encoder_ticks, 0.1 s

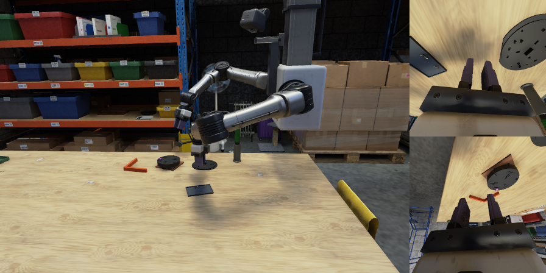R joints 106 38 -124 98 -90 41 -159, 598 -171 181, 33 27 -91, -64 77 0, 38. L joints 79 30 -103 108 76 -75 -118, 450 94 69, -1 -1 -100, -31 -95 1, 20. Torso joints 306. Base. Camera 324 1267 583, 8 -95 -31, -100 -8 -3
3249,2477,639,3167,1025,2512,241,38,2948,2394,871,3275,2908,1194,709,20,306,0,0,2048

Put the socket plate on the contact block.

3249,2475,639,3164,1024,2513,240,38,2940,2306,874,3241,2902,1183,690,20,306,0,0,2048
